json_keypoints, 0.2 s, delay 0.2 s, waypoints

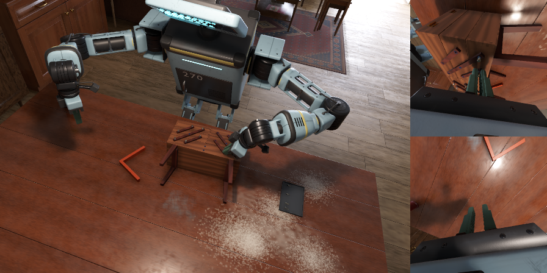R 524 -366 236, 0 0 -100, 67 74 -1, 18. L 409 198 172, -18 -48 -86, 98 -13 -14, 6. Base. Camera 1159 258 1019, -67 -14 -73, -30 95 9
{"right": {"points": [524.7, -364.9, 356.5, 511.5, -379.7, 236.6, 537.2, -351.4, 236.4]}, "left": {"points": [430.9, 255.9, 274.6, 421.6, 196.2, 170.1, 396.2, 199.6, 173.6]}, "base": [0.0, 0.0, 0.000]}

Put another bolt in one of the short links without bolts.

{"right": {"points": [524.8, -365.2, 356.3, 511.5, -379.9, 236.4, 537.3, -351.6, 236.2]}, "left": {"points": [430.1, 255.3, 272.6, 417.9, 196.0, 168.5, 398.2, 198.6, 171.2]}, "base": [0.1, -0.3, 0.000]}
